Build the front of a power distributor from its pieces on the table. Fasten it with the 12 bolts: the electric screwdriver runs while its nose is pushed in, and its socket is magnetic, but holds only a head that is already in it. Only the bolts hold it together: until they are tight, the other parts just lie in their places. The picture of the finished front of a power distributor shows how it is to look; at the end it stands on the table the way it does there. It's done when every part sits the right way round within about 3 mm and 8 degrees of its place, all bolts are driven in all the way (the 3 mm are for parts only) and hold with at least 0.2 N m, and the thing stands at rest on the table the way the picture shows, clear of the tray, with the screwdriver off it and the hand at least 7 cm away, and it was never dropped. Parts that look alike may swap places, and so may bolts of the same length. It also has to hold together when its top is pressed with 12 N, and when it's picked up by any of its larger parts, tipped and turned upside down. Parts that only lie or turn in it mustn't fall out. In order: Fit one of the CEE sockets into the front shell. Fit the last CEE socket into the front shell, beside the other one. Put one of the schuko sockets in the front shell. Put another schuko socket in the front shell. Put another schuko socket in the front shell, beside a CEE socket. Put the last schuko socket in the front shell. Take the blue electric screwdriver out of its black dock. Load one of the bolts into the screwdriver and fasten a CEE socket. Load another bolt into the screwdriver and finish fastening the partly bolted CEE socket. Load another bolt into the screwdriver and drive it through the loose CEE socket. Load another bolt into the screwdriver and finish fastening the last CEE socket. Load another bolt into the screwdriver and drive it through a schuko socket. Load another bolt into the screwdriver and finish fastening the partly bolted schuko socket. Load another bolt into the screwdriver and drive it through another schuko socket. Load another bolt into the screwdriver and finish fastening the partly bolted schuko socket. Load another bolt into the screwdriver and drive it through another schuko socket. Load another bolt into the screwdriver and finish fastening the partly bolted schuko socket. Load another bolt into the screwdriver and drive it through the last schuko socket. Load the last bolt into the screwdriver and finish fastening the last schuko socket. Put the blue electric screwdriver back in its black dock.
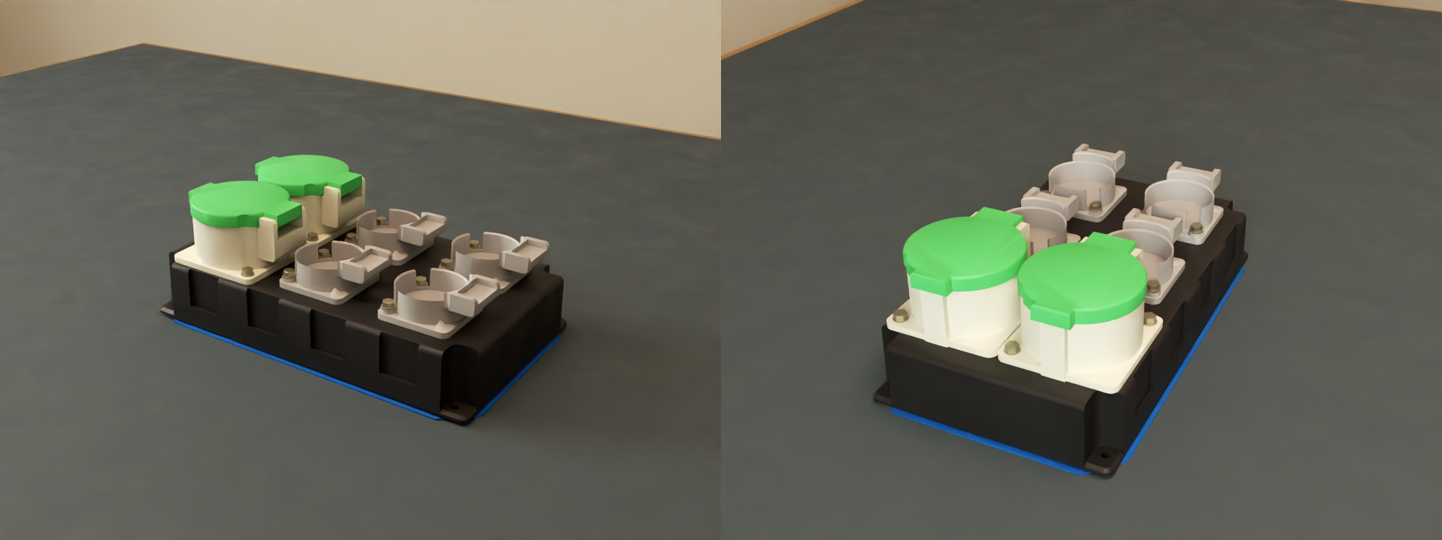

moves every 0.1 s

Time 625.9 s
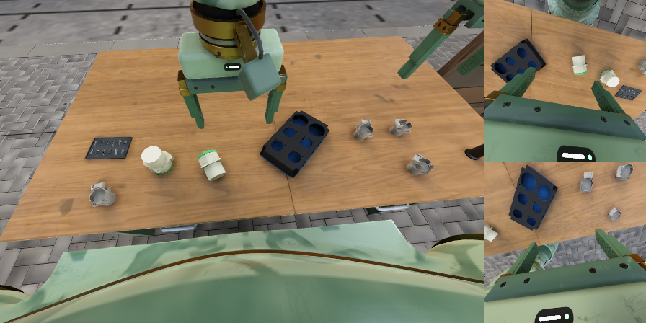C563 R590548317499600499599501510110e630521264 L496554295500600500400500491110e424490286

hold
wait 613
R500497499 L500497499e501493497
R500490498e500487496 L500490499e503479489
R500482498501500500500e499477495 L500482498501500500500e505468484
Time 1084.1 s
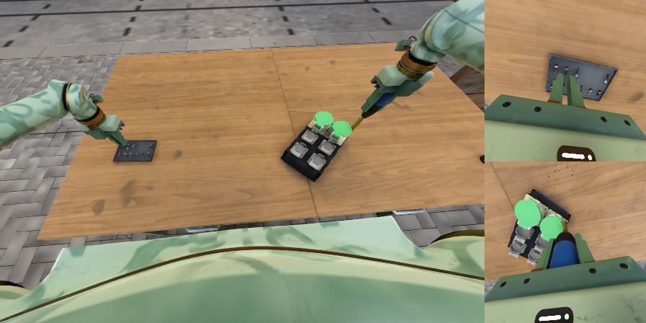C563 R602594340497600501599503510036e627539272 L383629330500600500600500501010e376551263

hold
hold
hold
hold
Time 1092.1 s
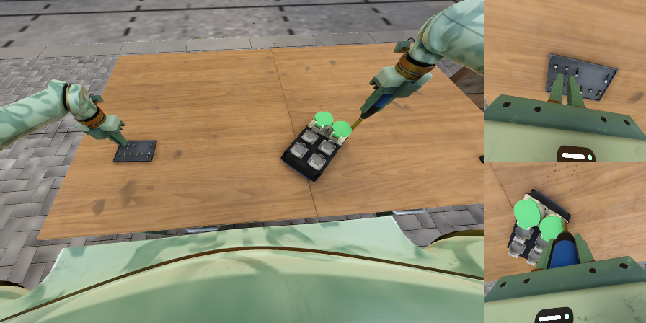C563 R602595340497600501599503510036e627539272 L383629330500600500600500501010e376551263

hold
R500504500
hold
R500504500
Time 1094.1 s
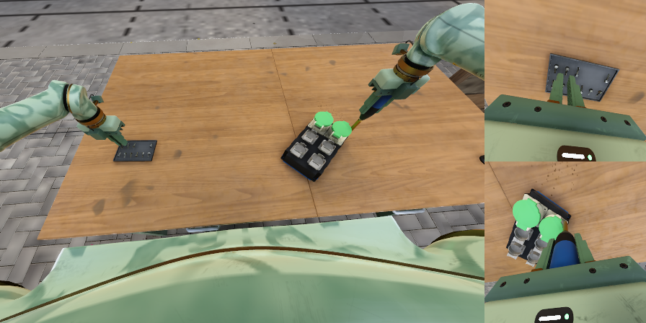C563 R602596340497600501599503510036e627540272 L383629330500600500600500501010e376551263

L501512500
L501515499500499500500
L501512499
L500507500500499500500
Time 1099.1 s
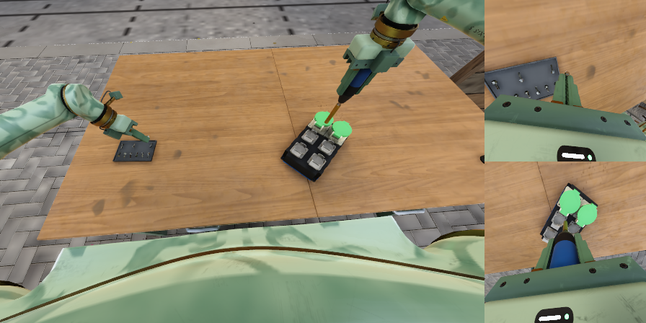C563 R572576338498600501599502510036e618532285 L409623330536593508588469464003e374554258

R446495494 L544494500513516483500
R445496494500500500500 L543493500513515483500
R445496495 L543493500514515483500
R445495495e465496525 L544493499515514483500
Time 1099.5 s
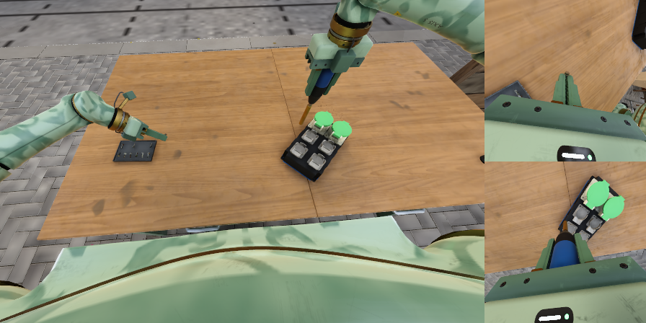C563 R546574335498600501600502510036e606529295 L429621331562577513565458436003e375560257

R445494495501500500500 L544492498515513484500
R445493495 L544490497515513484500
R444492494 L544490498516513484500
R444492493 L544490499516512483500
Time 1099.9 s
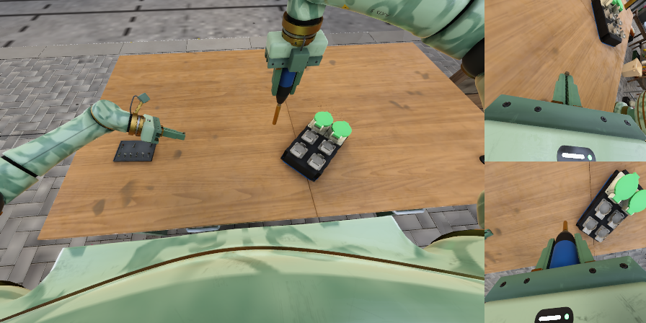C563 R526573334499600501600501510036e589526305 L445618330578561514544461419003e380568257

R443492493e452494515 L542491499517510484500
R443493494 L540492498518510484500
R445495496 L540492499518509484500
R447495499 L543490499518508484500
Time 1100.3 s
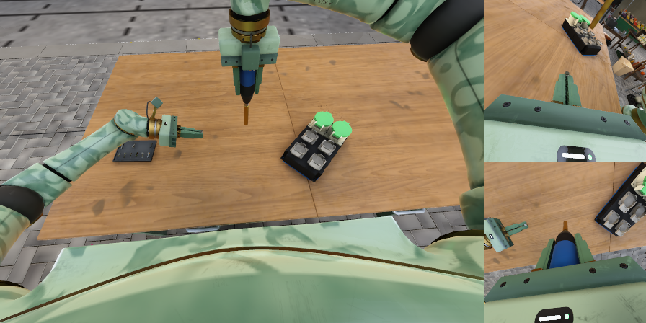C563 R502570331499600501600501510036e568523310 L463615331592538512522476406003e388578259

R452498498 L540491498517507485500
R458502496 L533494497515505487500
R472505496 L524496498512503490500
R486506498 L516497498508502493500
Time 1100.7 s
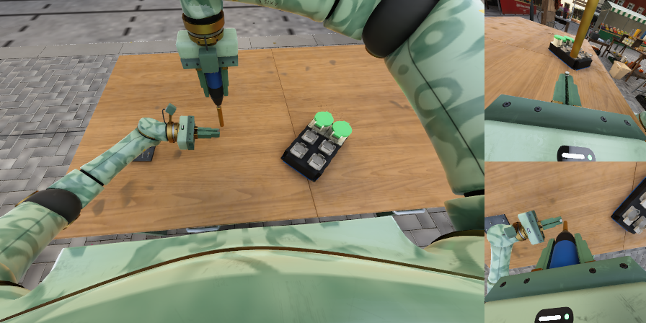C563 R483570330499600501600501510036e551523310 L479612330598515509510495401003e398586260

R497504500500500500500 L508498498504501497500
hold
R500498500
hold
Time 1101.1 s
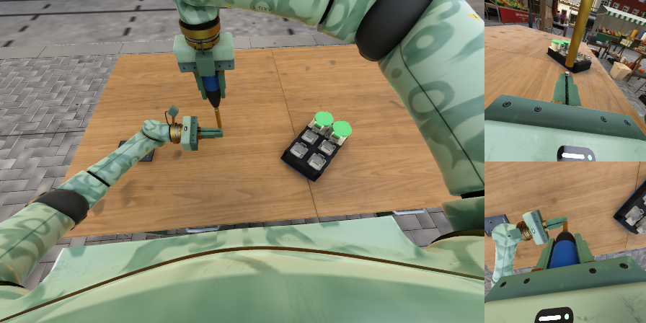C563 R481572330499600501600501510036e550523310 L482612330599511509509500400003e400587260

hold
hold
hold
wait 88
R501501499e501506501
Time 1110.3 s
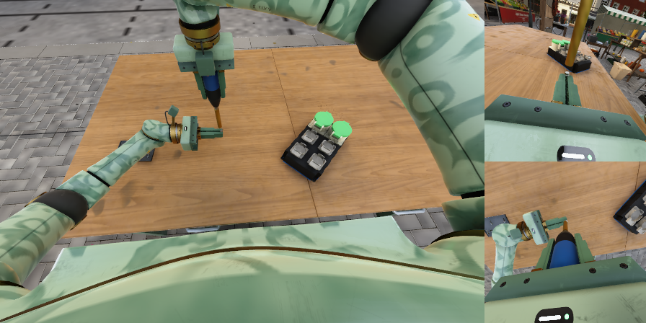C563 R481572330499600501600501510036e550523310 L482612330599511509509500400003e400587260

R502505499
R502507499
R501506498
R501505498 L501499499
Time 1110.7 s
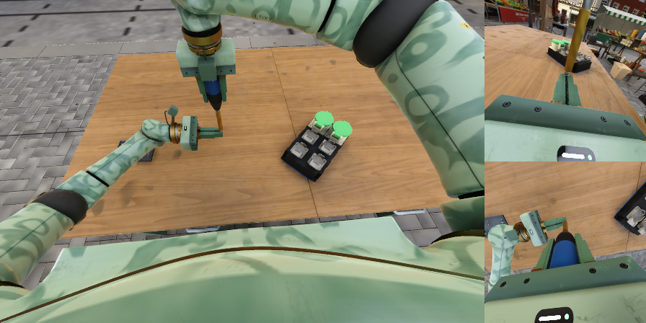C563 R482575329499600501600501510036e551526310 L481611330599511509509500400003e399587259

R502505499
R502505500
R501504500
R501505499
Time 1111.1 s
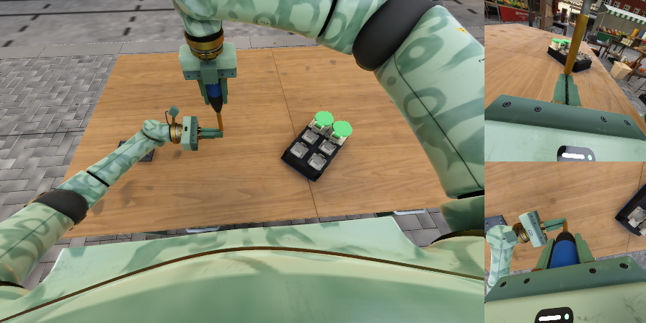C563 R482577330499600501600501510036e551527310 L482612330599512509509500400003e400587260

R501505499
R501504499
L500496500
hold
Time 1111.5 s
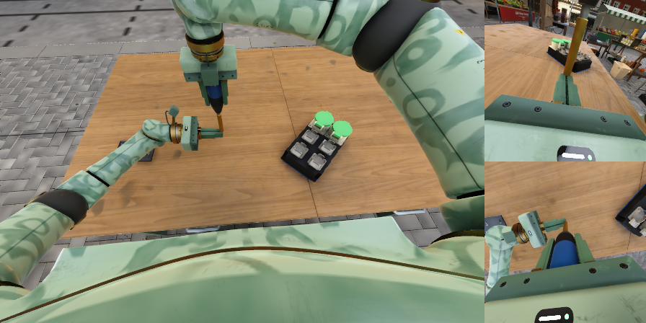C563 R482577329499600501600501510036e552528310 L482612330599512509509500400002e400587260

hold
hold
hold
L500498499501500499500
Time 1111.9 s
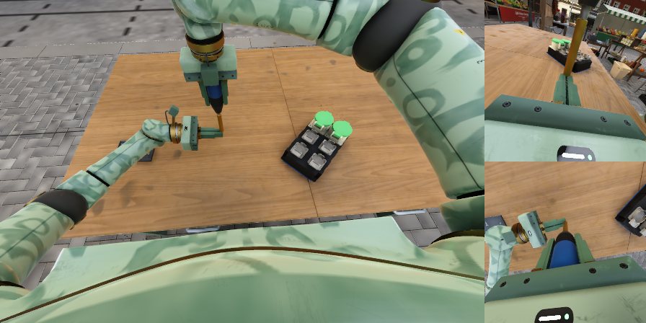C563 R482577329499600501600501510036e552528310 L482611330599512509509500400002e400587260

hold
R500500499
R500497499
R500497499
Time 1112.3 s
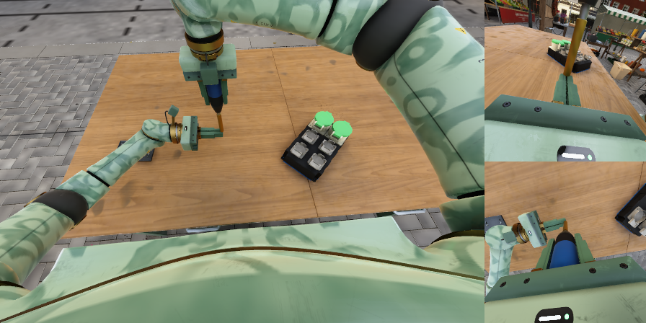C563 R482577329499600501600501510036e552527310 L482611330599511509509501400002e400587260

hold
hold
hold
hold
hold
hold
L500499500
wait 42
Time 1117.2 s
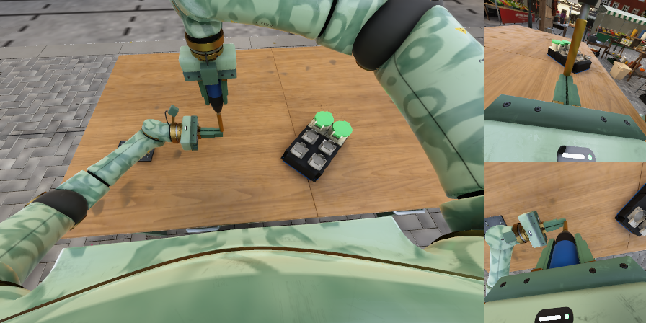C563 R482577329499600502600501510036e552527310 L482611330599511509509501400002e400587260

L500500499500500500514
hold
hold
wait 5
R501496499 L497499499
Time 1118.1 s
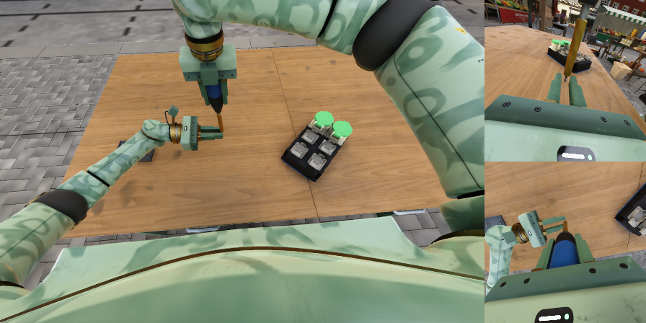C563 R482577329499600501600501510036e551527310 L482611330599511509509501400016e400587260

R503492500 L492498498
R509489501 L481498497497500502500
R519487504 L468500497493498506500
R531489507 L457502498488496510500
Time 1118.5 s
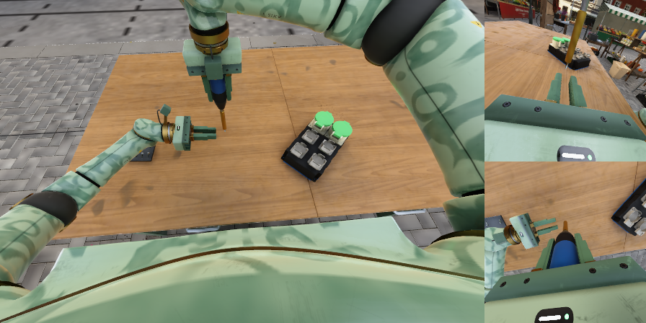C563 R486573330499600502600501510036e555525310 L474611329598515509510496401016e394585258

R542494509 L450506499482494515500
R548500510 L446508501477492519500
R550503511e542508495 L445508502476489521500
R550503512500500499500 L445508502477487521500
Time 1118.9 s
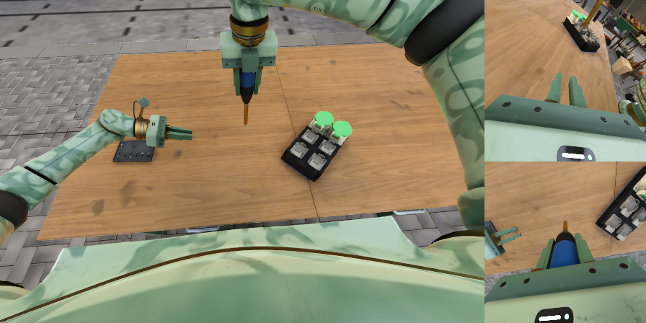C563 R505573335499600502600501510036e572526310 L451614329590542512526471408016e381572255

R550502513 L445509502478485521500
R550501513 L444510503479483522494
R548500512 L444509504480482522500
R548501510 L443509503480481522500
